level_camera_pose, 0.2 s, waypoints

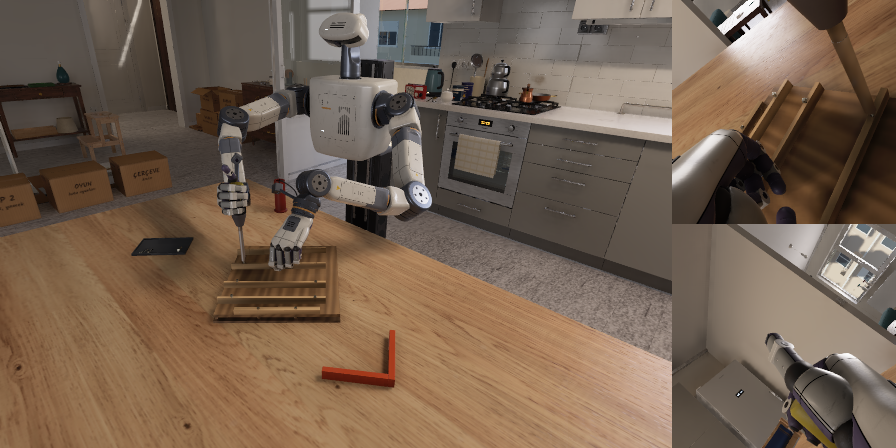R -187 322 844, 78 -21 -59, -63 -26 -74, 0, tips 68 93 80, 21 44 84, 5 41 81, -11 39 79, -29 45 76. L -118 522 837, 0 100 0, 51 0 86, 4, tips 17 -33 106, 18 -61 108, 6 -43 74, -10 -40 66, -22 -39 59. Base. Camera 564, 1 43 90, 100 -1 0
R453581461578479441437474426000t500500500i500500500m500500500r500500500l500500500 L471630459500600500551500586004t500500500i500500500m500500500r500500500l500500500 B500500500

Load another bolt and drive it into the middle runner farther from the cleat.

R453581460578479441438474426000t497501501i500498496m500500494r500500494l500500498 Li500499500
